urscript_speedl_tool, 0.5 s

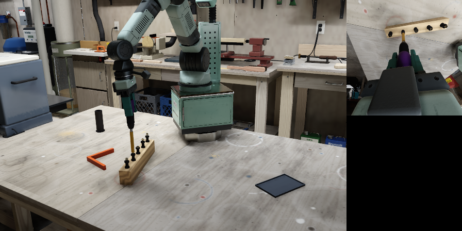R -170 371 1213, 10 99 -2, 19 0 98, 35. Camera 627, -1 31 95, 100 3 0

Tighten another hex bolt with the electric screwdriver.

speedl(in_tool([0.004, -0.005, 0.000, 0.00, 0.00, 0.00]), a=5)
rq_move(255)
